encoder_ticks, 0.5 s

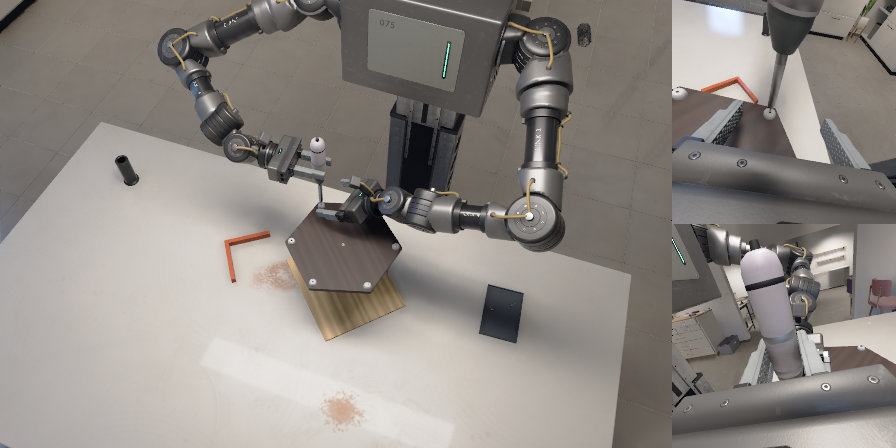R joints 43 61 -73 120 -14 35 -130, 368 -122 355, -9 100 0, 100 9 1, 34. L joints 70 20 -111 110 -11 -5 -118, 357 -105 233, -15 -86 -49, -99 17 0, 100. Torso joints 864. Base. Camera 1138 277 1402, -50 -24 -83, -40 92 -3
2534,2738,1220,3418,1893,2447,571,34,2844,2272,790,3303,1923,1996,705,100,864,0,0,2048

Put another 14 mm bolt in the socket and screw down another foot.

2532,2736,1218,3412,1893,2450,565,0,2844,2272,790,3304,1923,1996,705,100,864,0,0,2048
